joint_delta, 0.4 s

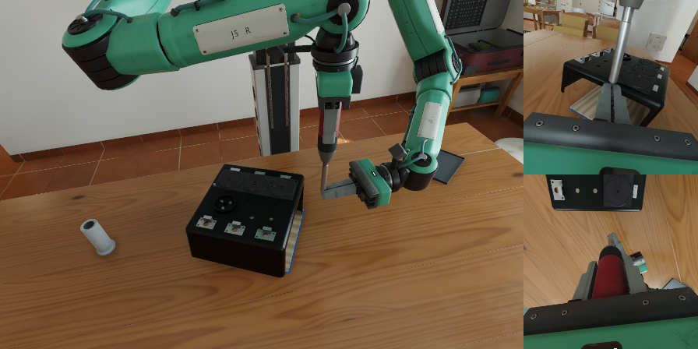R joints 73 21 -77 101 76 -99 2, 541 -24 321, 0 1 -100, -97 26 0, 36. L joints 26 25 -50 78 -53 52 -99, 541 -13 151, 0 -100 -9, -100 0 0, 2. Torso joints 783. Camera 963 -194 624, -74 7 -67, 16 98 -8

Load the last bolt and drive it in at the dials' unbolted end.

R496502497501494505499464 L500500502502502501499499
